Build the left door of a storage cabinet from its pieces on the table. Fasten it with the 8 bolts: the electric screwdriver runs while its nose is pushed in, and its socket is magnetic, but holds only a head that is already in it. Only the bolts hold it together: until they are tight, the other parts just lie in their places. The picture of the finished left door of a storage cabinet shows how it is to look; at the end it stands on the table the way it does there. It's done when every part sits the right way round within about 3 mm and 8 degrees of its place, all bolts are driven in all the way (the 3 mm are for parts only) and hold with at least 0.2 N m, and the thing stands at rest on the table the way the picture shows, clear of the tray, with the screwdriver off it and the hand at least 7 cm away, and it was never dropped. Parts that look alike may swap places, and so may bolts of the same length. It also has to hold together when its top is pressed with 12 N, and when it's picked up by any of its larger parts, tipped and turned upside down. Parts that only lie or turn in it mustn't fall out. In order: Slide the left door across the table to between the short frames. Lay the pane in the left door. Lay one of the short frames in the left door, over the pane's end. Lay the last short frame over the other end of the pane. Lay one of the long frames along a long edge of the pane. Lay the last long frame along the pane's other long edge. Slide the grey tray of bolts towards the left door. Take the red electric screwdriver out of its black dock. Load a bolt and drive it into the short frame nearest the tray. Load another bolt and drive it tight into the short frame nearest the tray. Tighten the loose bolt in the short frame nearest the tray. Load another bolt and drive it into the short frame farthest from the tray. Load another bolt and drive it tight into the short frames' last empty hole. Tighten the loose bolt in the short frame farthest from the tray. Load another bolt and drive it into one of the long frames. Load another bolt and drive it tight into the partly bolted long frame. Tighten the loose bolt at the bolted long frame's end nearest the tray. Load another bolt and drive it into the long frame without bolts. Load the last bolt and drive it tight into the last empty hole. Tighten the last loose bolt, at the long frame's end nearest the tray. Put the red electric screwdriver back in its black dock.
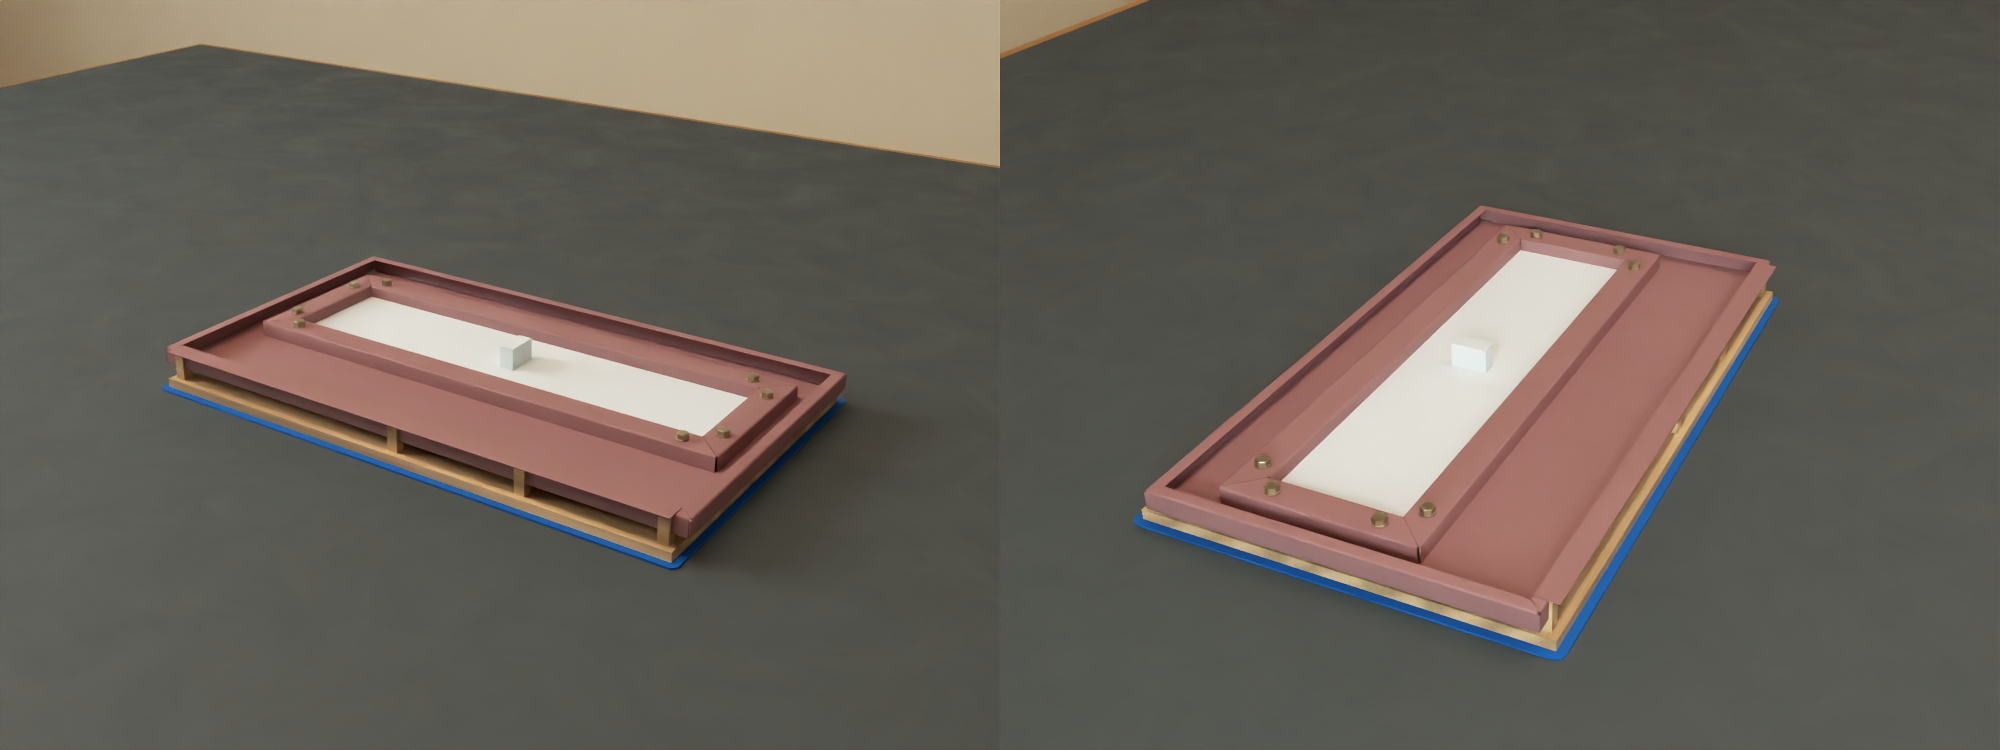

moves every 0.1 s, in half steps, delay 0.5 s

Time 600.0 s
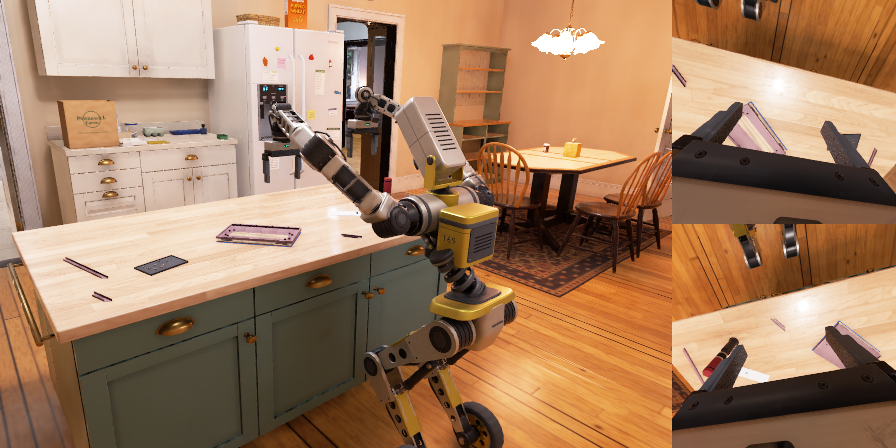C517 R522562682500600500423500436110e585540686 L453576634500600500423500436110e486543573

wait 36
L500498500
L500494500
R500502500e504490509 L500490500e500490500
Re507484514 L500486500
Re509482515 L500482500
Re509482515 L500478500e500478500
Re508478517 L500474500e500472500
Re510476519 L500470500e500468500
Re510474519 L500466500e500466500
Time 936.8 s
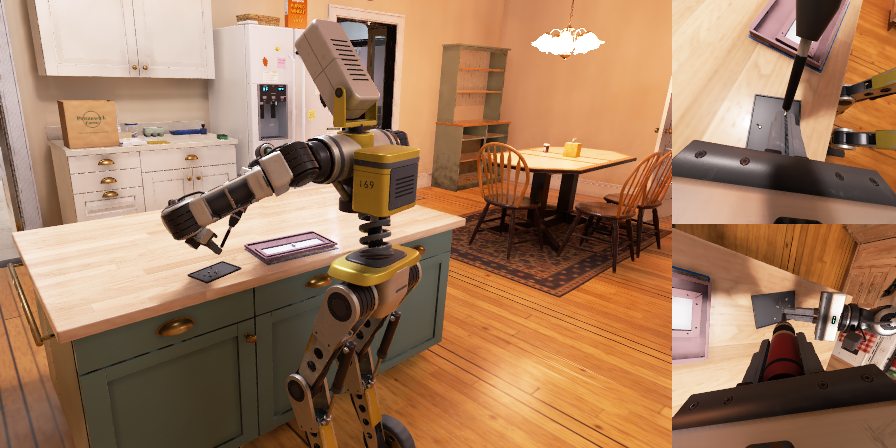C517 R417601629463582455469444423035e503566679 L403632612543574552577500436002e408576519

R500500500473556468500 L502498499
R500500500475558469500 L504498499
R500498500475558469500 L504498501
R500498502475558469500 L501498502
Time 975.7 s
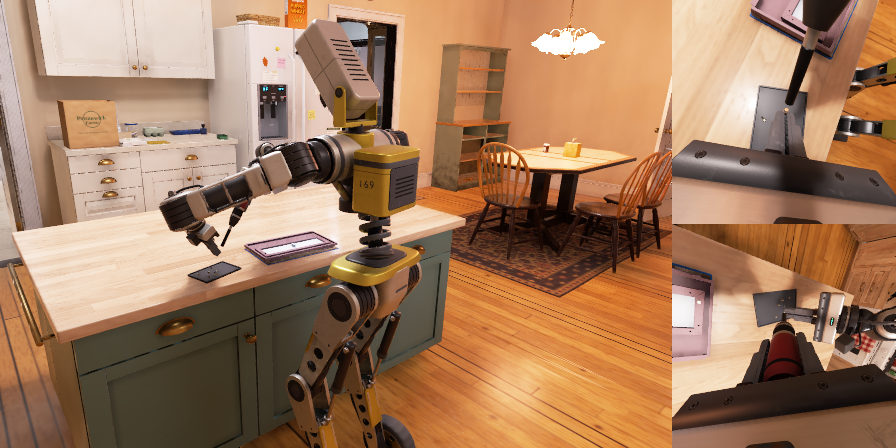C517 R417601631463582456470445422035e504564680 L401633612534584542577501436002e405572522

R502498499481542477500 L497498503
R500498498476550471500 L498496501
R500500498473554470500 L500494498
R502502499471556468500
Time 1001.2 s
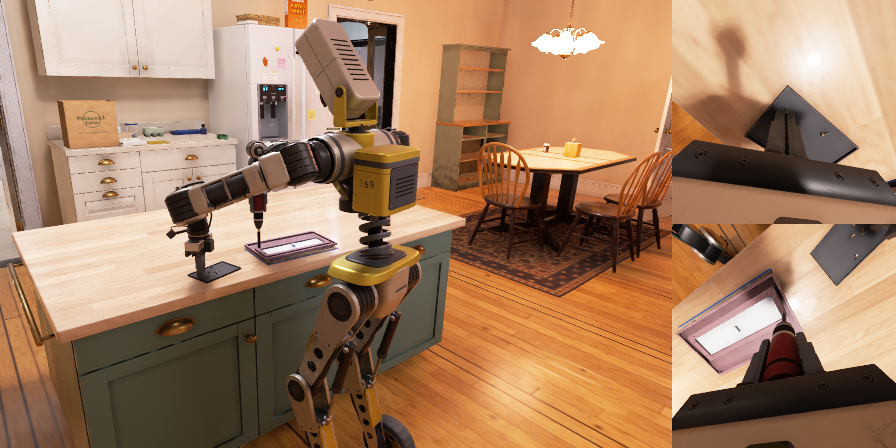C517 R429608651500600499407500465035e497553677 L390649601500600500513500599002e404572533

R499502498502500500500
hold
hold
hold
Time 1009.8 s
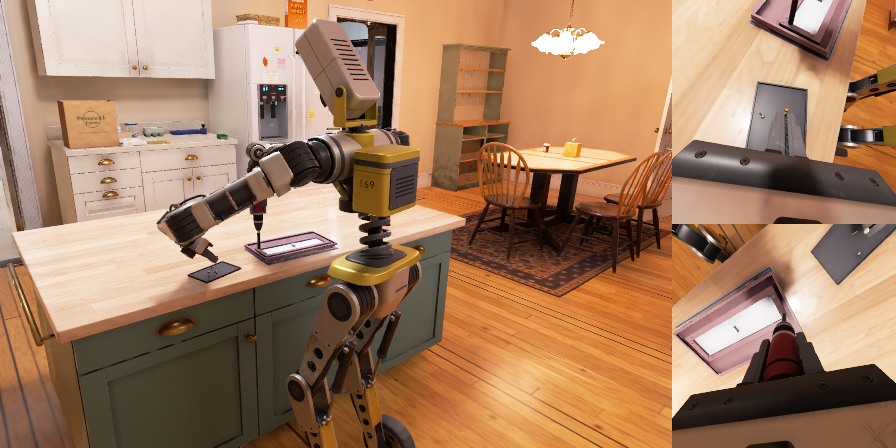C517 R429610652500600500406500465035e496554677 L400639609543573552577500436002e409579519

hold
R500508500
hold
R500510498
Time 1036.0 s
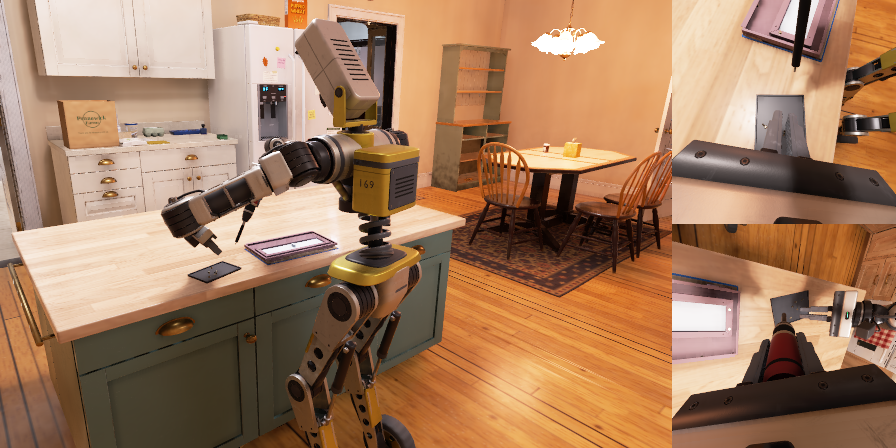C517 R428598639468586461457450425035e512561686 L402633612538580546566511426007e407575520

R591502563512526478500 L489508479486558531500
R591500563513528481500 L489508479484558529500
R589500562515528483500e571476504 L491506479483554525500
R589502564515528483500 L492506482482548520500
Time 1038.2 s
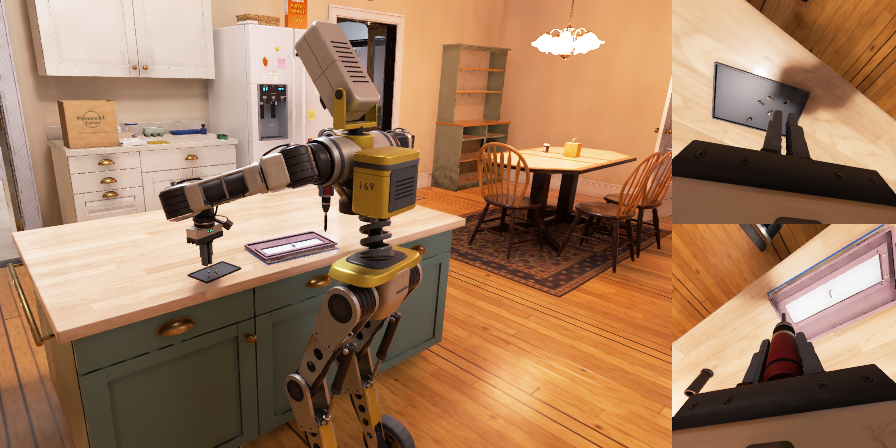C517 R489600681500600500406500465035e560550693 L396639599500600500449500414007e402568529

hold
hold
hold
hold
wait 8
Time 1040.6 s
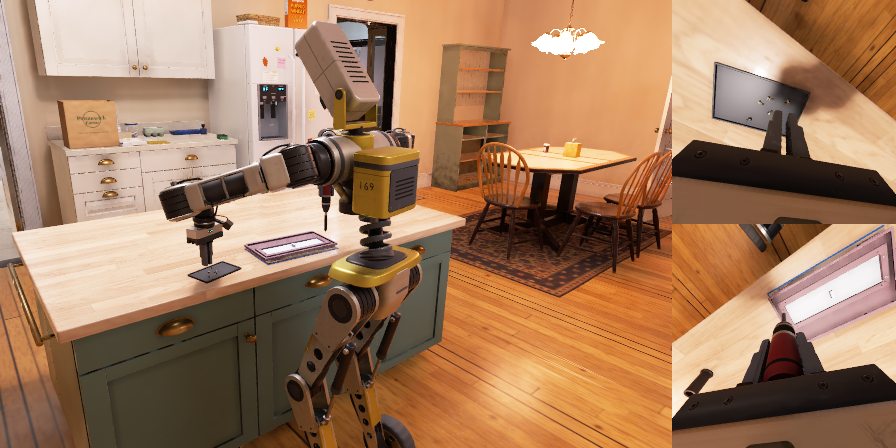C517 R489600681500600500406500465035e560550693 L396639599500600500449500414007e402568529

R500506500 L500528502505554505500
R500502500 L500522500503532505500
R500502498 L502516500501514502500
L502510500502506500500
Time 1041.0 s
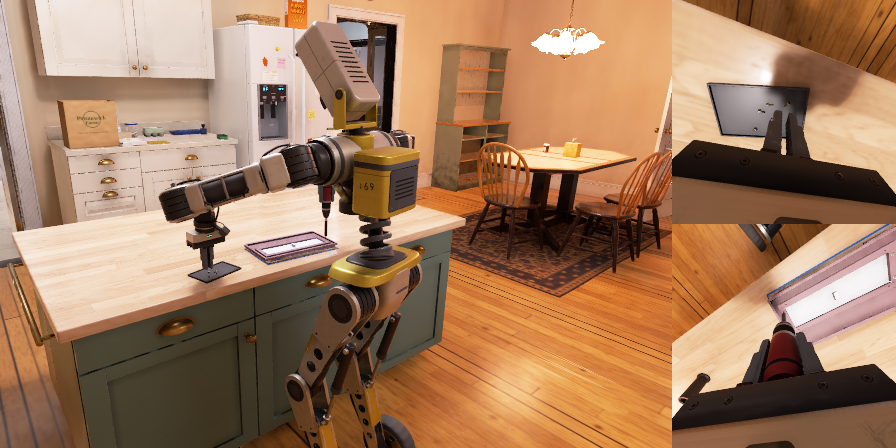C517 R489607681500600500406500465035e561552693 L396643599498600504424501435007e403569528

L500506500500502500493
R500502498
hold
R502500500
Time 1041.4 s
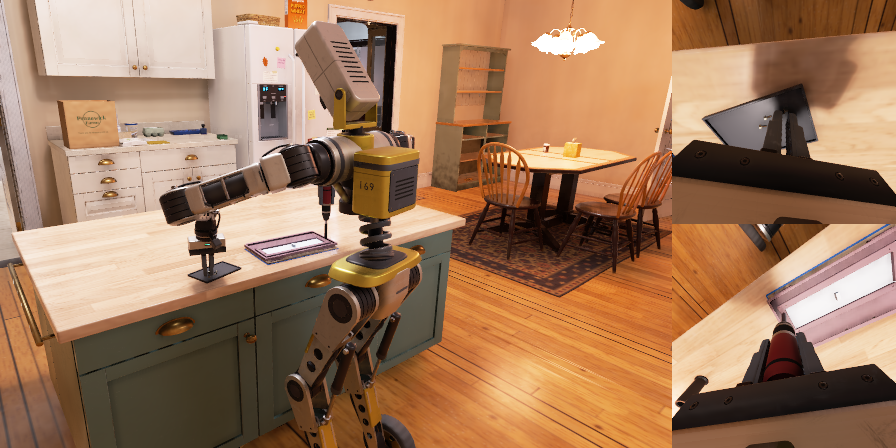C517 R489608681500600500406500465035e561553693 L396648600497600508407500463007e403570527

hold
R500500502
R498502501
R498502500
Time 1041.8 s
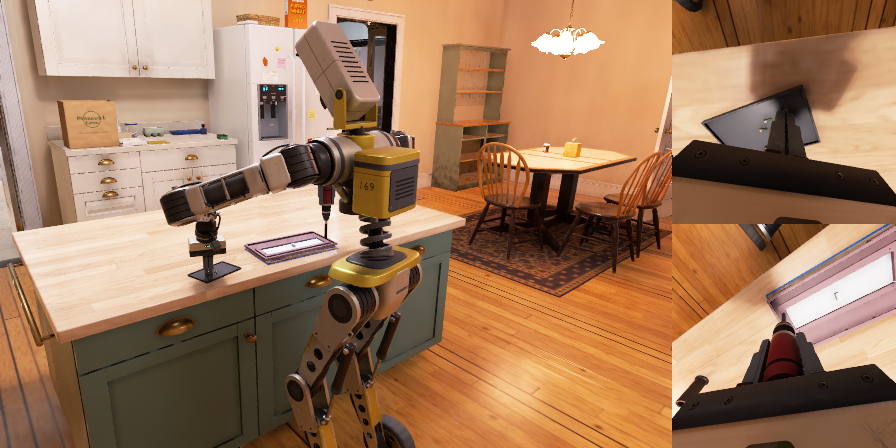C517 R489608680499600500406500465035e561553693 L396649600497600508406500465002e404571527

hold
hold
hold
hold
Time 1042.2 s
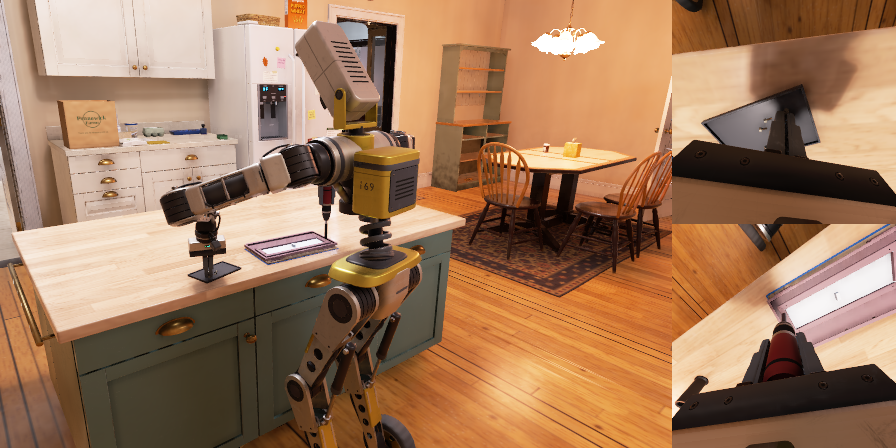C517 R490608681499600500406499465035e561553692 L396649600497600508406500465002e404571527

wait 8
R500500500
R500498500
R500496500
R500494500
R500494500
R500496498
R500498498
R500500498
hold
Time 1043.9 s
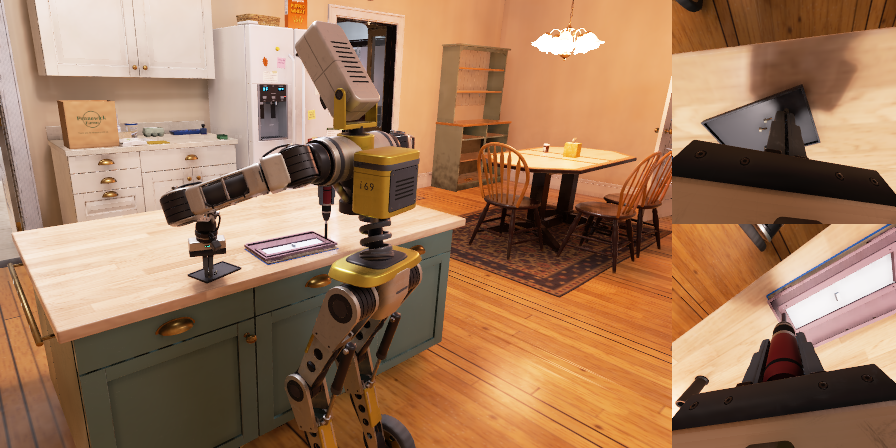C517 R490608681500600500406500465035e561553693 L396649600497600508406500465002e404571527

R500500498
hold
R502498500
R500498502
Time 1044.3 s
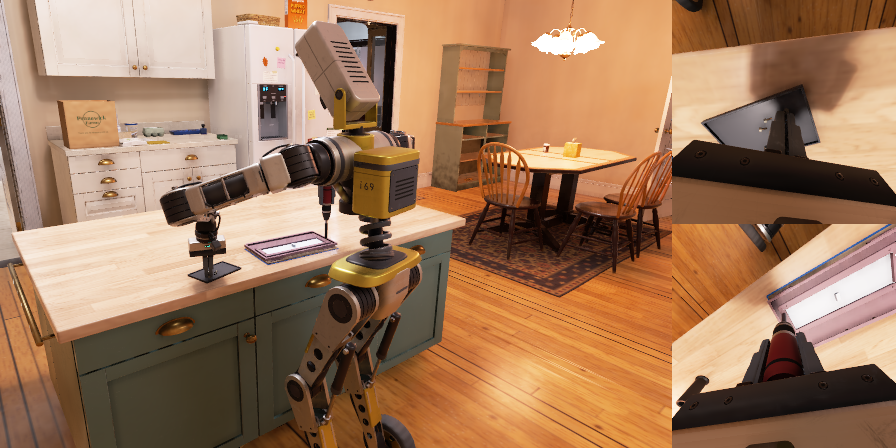C517 R490608680500600500406500465035e561553693 L396649600497600508406500465002e404571527

R498500501
R496500501
R497498497
hold
R502498500
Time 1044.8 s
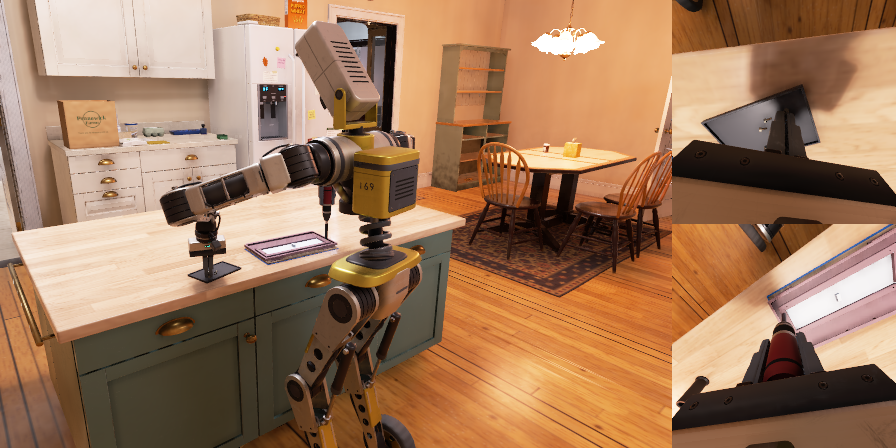C517 R490608680500600500406500465035e561553692 L396649600497600508406500465002e404571527

hold
R502500500
hold
hold
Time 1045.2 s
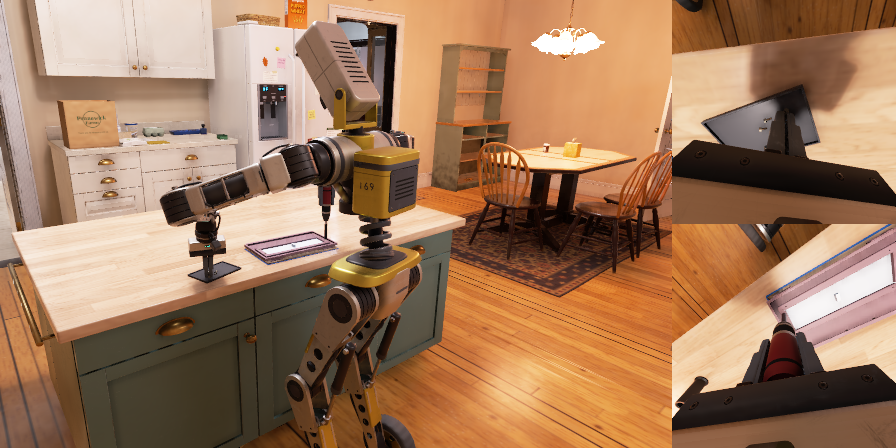C517 R489609680500600500406500465035e561553693 L396649600497600508406500465002e404571527

hold
hold
hold
hold
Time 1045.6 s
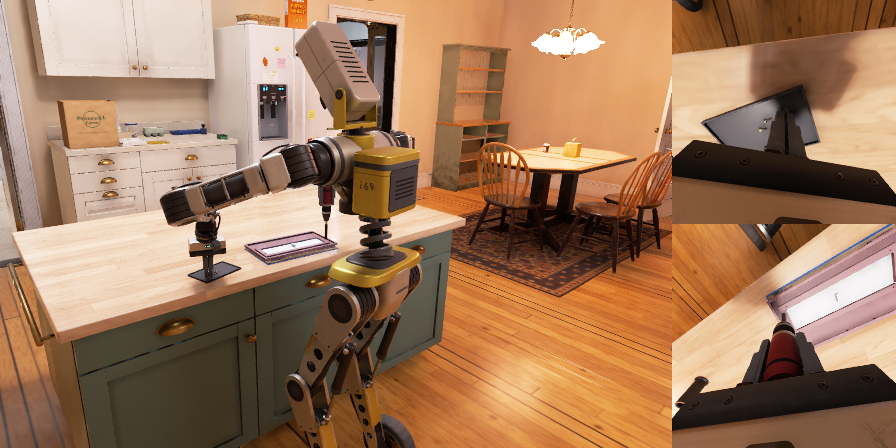C517 R490609680500600500406500465035e561553692 L396649600497600508406500465002e404571527

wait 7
L500500500
R498498500 L500494500
R498498501 L500486502502496499500
R498500501 L499478504503488497500
L501474504504476493500
R500500500 L502476507507460487500
L502482509511446480500
R502498500 L503490511513434474500
R504498501 L503494511511428472500
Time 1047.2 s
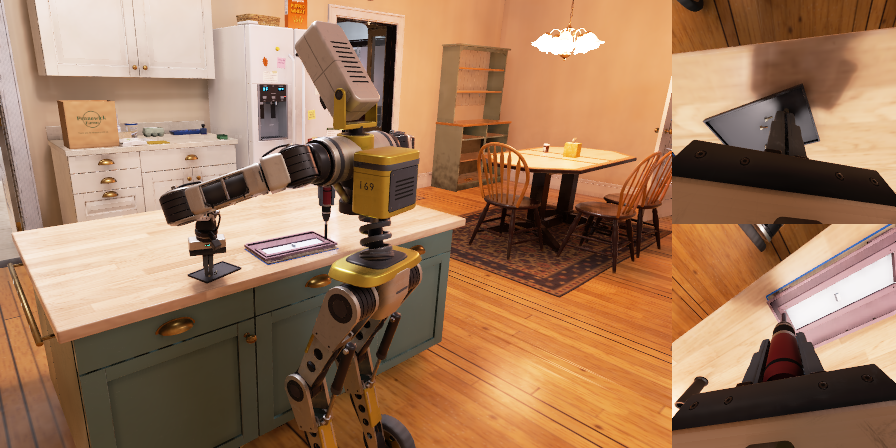C517 R489609680500600500406500465035e561553693 L396648600497600509407500464002e403570527

R500498500 L503496513508428469500
L505496514505428466500
R496498499 L505496514503428464500
R499500498 L505496512501430463500
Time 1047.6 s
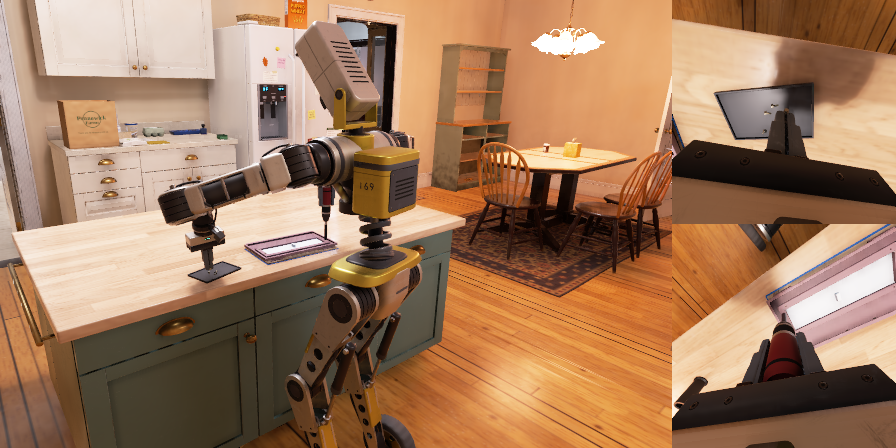C517 R489609680500600500406500465035e561553693 L396643601503599514421511439002e403570524

R503500497 L503494511500432461500
R505500497 L503494513498432458500
R504502501 L505494512495434455500
L505494512493436455500
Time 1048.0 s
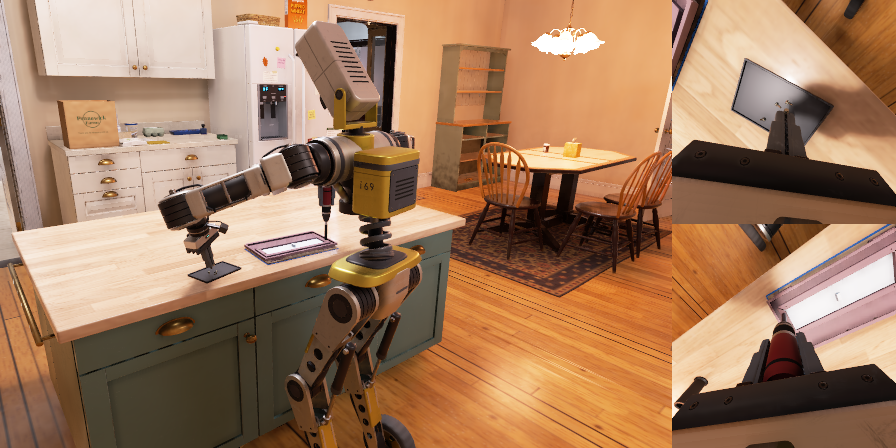C517 R489609681500600500406500465035e561553693 L397641604516595526470529409002e405572522

R500502502 L505494512490444458500
L504494509491454465500
L502496507494468476500
L501498504498482485500
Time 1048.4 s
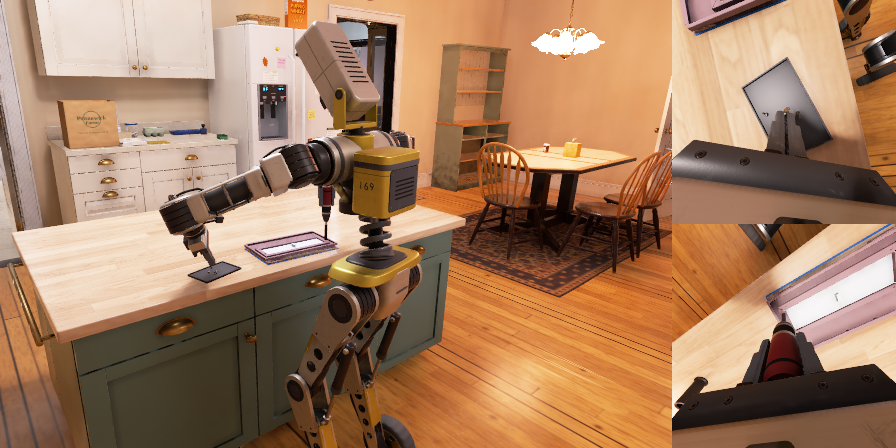C517 R490609680499600500406499465035e561553692 L398640607527589537530529409002e406574520

L500500502498492491500
L500500500499498498500
hold
hold
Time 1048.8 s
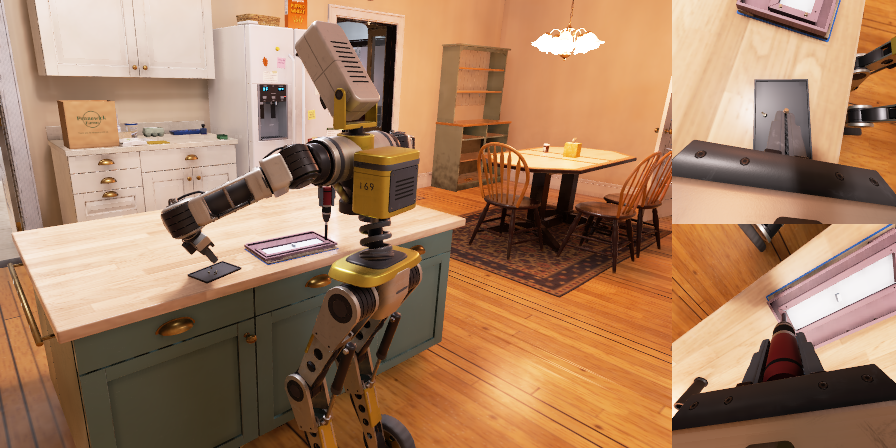C517 R490610680500600500406499465035e561553692 L399639609537581545571507430002e407576520

hold
hold
hold
hold
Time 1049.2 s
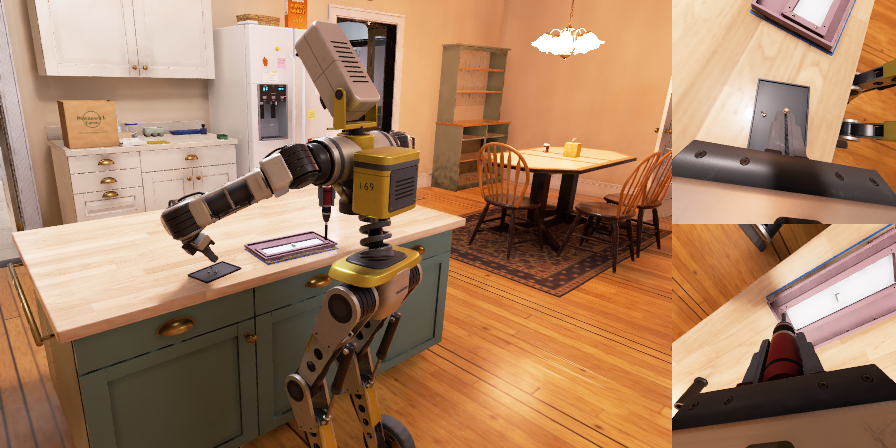C517 R490610680500600500406499465035e561553692 L399639610539579547577500436002e407577520

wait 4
R500500502
hold
R497502503
R496502501
R496500499
R499500498
R500500498
R502500499
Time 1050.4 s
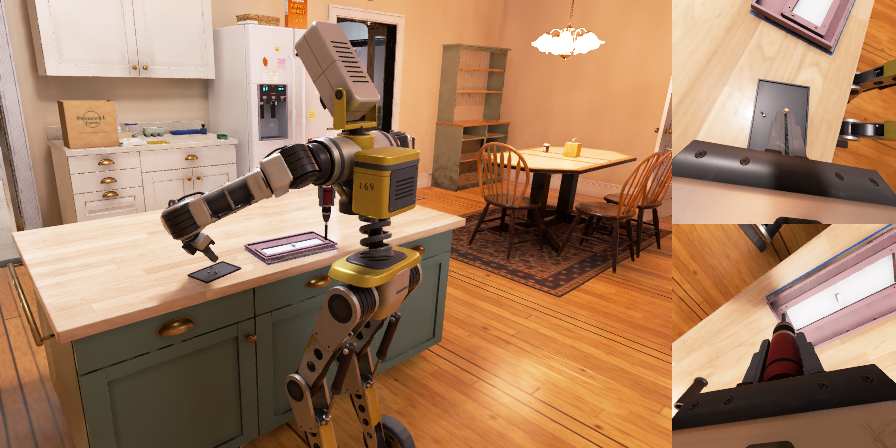C517 R490610680500600499406499465035e561553692 L399639610539579547577500436002e407577520

R504500501
R501500504
R499502504
R497502503
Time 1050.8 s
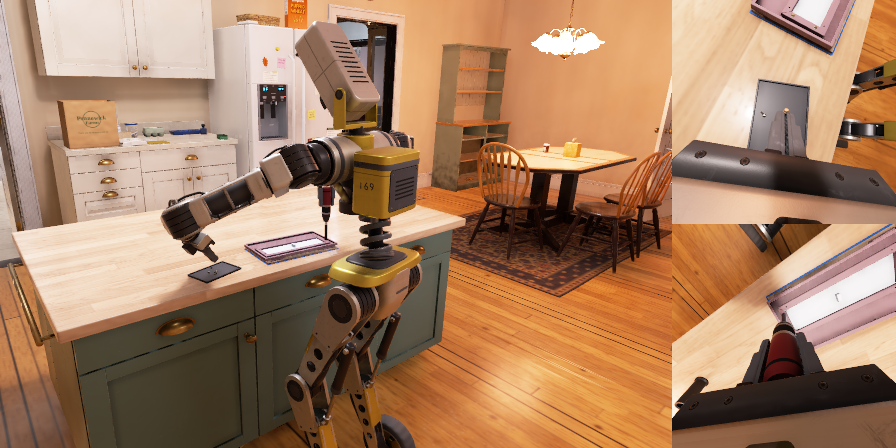C517 R489610680500600500406500465035e560553693 L399639610539579547577500436002e407577520

hold
hold
hold
hold
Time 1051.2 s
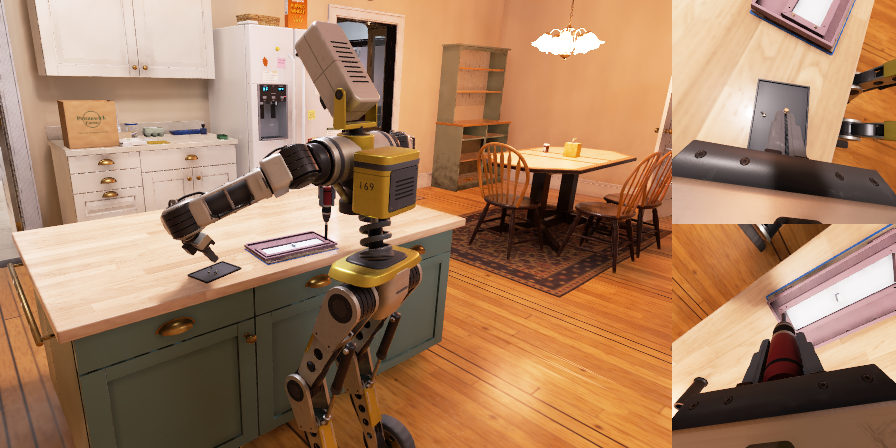C517 R490610680499600499406499465035e561553692 L399639610539579547577500436002e407577520

hold
hold
hold
hold
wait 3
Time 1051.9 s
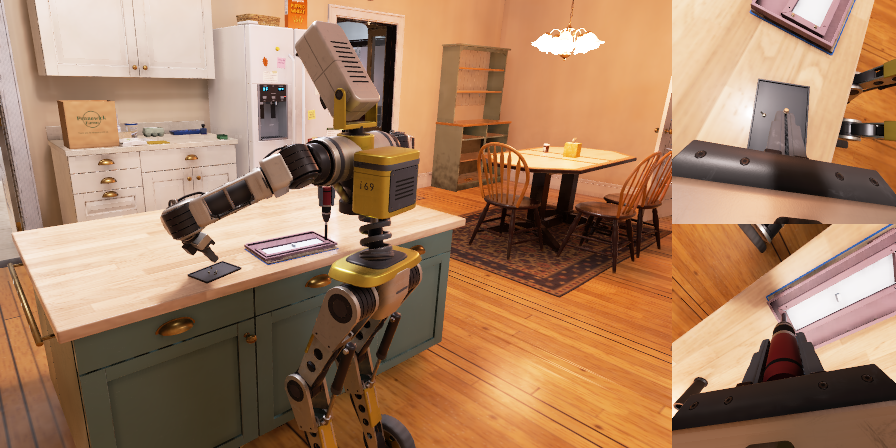C517 R489610680500600499406500465035e561553693 L399639610539579547577500436002e407577520

hold
R500500500
R502500500
R500500502
hold
R496502501
R498502500
R500502498
R502502499
R504502501
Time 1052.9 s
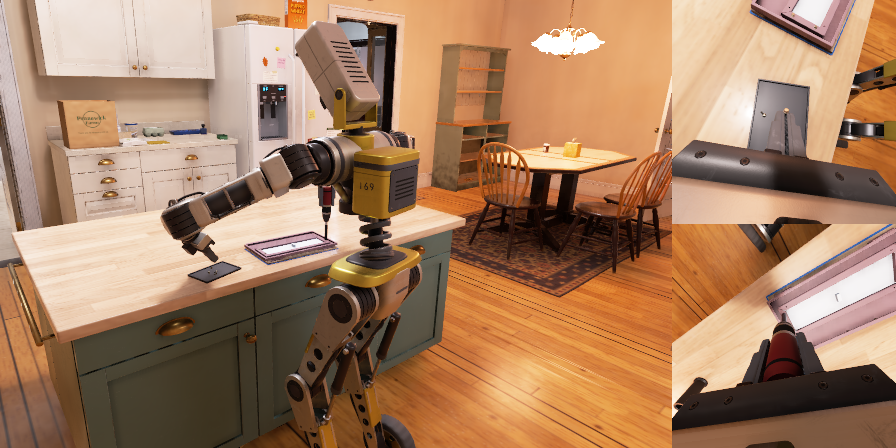C517 R490610680500600499406499465035e561553692 L399639610539579547577500436002e407577520

R503502503
R501502504
R499502504
R497502503
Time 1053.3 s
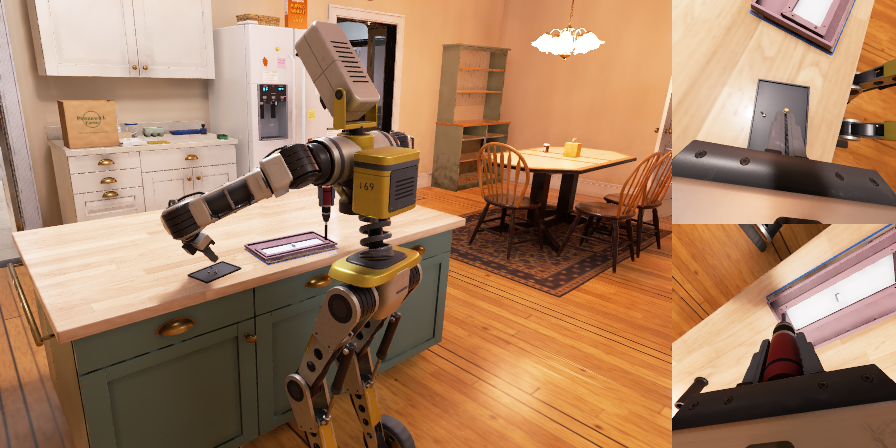C517 R489610680500600500406500465035e561553693 L399639610539579547577500436002e407577520

hold
hold
hold
hold
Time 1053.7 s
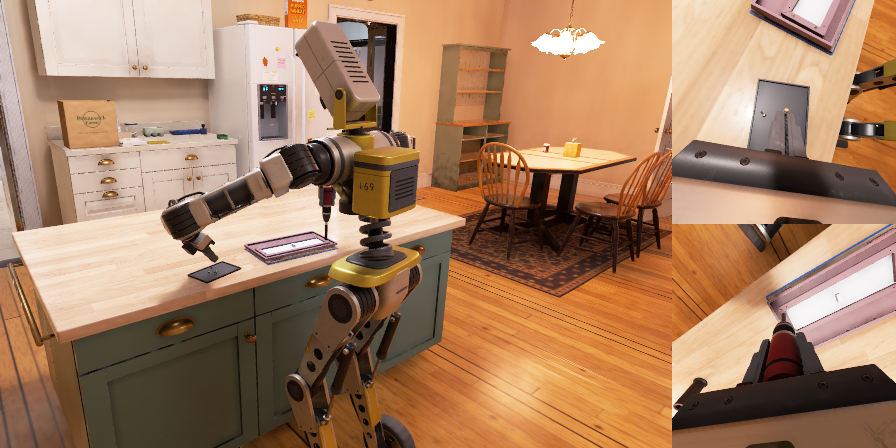C517 R490610680499600499407499465035e562553692 L399639610539579547577500436002e407577520

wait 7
R500504500
R500506498
R500508498
hold
R500506500
hold
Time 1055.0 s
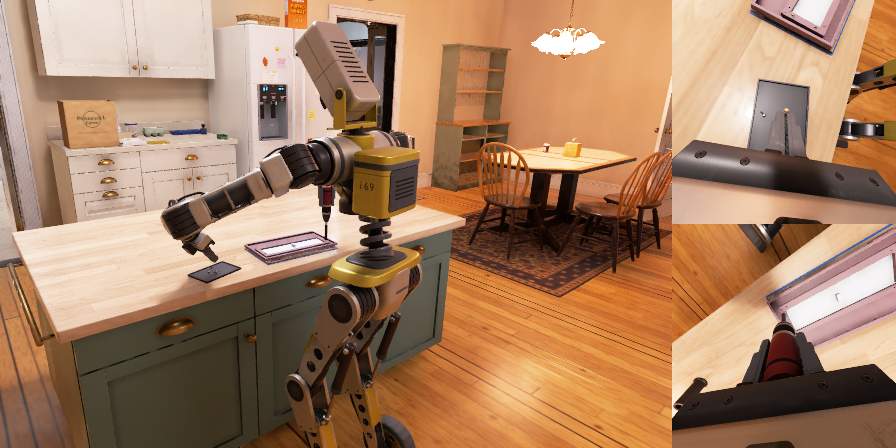C517 R490610681500600499407499465035e561553692 L399639610539579547577500436002e407577520

hold
hold
R500506500
hold
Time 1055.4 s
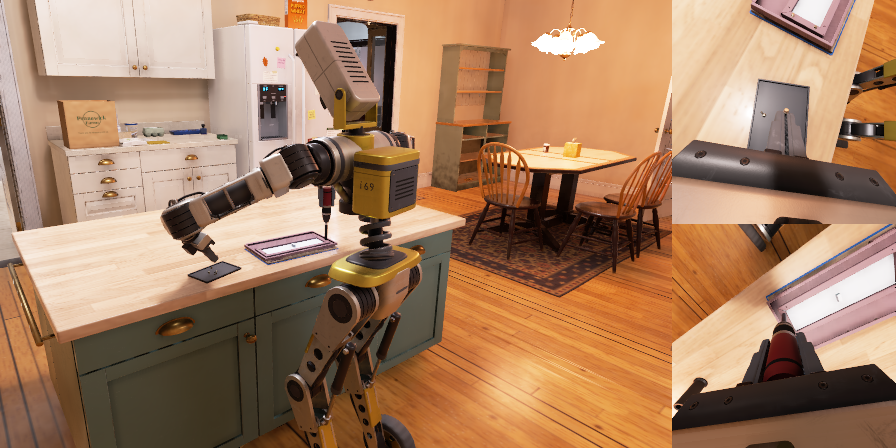C517 R490610680500600500406500465035e561553692 L399639610539579547577500436002e407577520

R500506500
hold
hold
R500506500
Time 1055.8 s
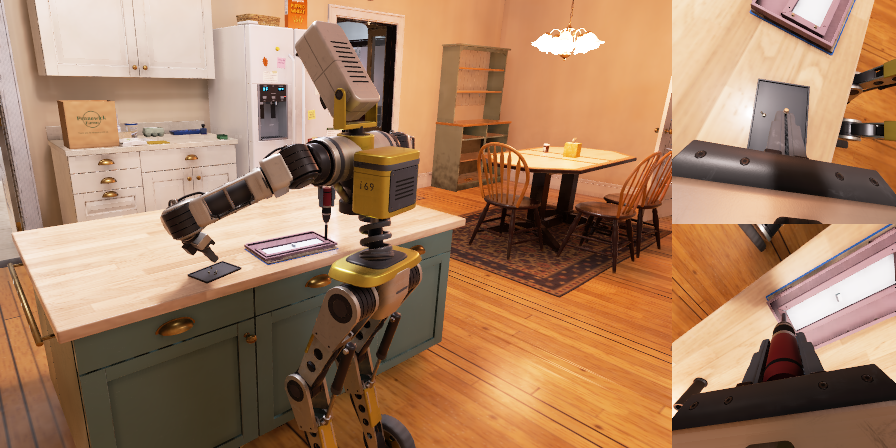C517 R490610680500600500406500465035e561553692 L399639610539579547577500436002e407577520

hold
hold
R500500500
R500492500
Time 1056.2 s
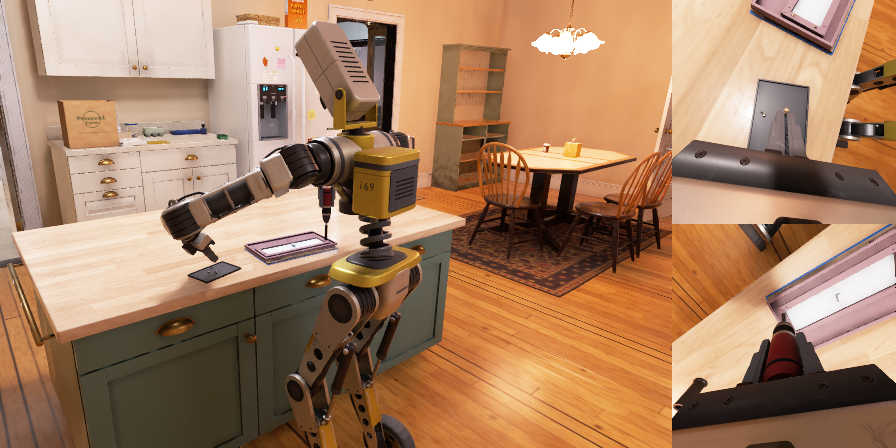C517 R490610680500600500406500465035e561554692 L399639610539579547577500436002e407577520

R502486500
R500476500
R499458498
R499452498
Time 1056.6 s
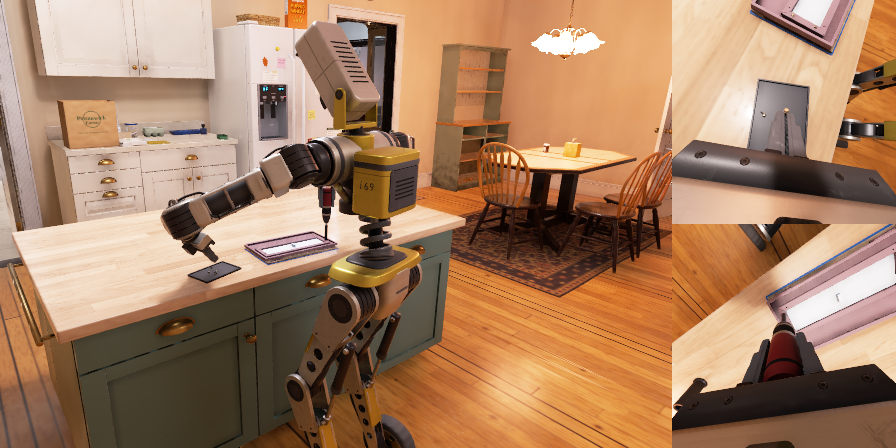C517 R490611680500600500406500465035e561554692 L399639610539579547577500436002e407577520

R498460500
R500474500
R500488500
hold
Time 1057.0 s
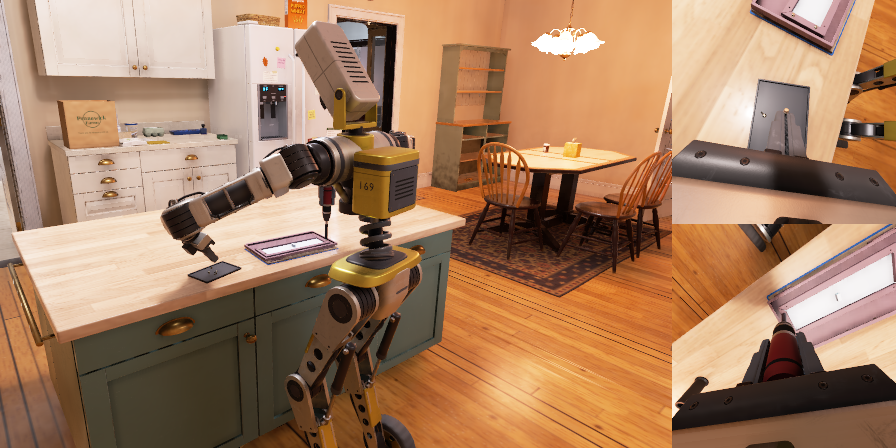C517 R490608680500600500406499465035e561553692 L399639610539579547577500436002e407577520

hold
hold
hold
hold
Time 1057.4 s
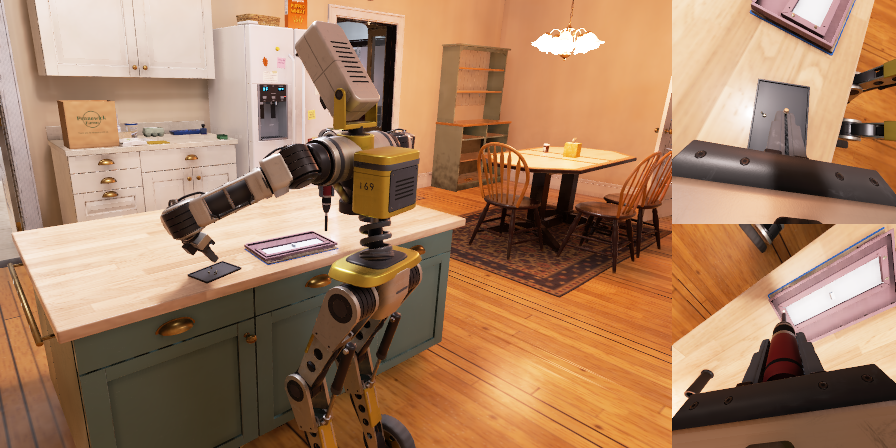C517 R490600680500600500406500465035e561551693 L399639610539579547577500436002e407577520

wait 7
R495498497500498500500
R486500490498496501500
R468500479495490505500
R451498467492484508500e461502507
R435498456489480512500
R424500450488478514500
R419500444486476515500
